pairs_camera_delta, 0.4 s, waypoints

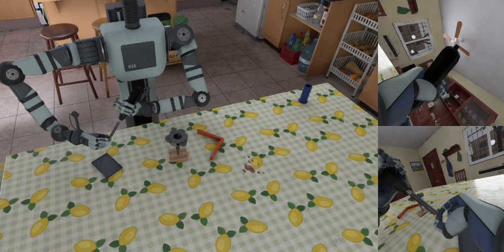R -320 50 1101, 83 -7 56, 52 46 -72, 0, tips 14 34 90, 16 45 91, 6 38 52, -9 36 47. L -275 -99 1036, -76 -33 -57, -39 -48 79, 0, tips 12 -47 98, 18 -44 104, 3 -42 103, -10 -42 103. Base. Camera 882, 1 -74 -68

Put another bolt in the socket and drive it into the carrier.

R: position x=-1 y=-1 z=-1 rotation rx=+0.1 ry=-1.1 rz=+3.9 thumb thumb_x=+1 thumb_y=+4 thumb_z=-2 index index_x=+1 index_y=-3 index_z=-2 middle middle_x=+0 middle_y=+0 middle_z=+0 ring ring_x=+0 ring_y=+0 ring_z=+0 | L: position x=+0 y=-1 z=+0 rotation rx=+0.1 ry=+0.1 rz=-0.1 thumb thumb_x=+9 thumb_y=-5 thumb_z=-1 index index_x=-2 index_y=+9 index_z=-4 middle middle_x=+0 middle_y=+1 middle_z=+0 ring ring_x=-1 ring_y=+1 ring_z=-1
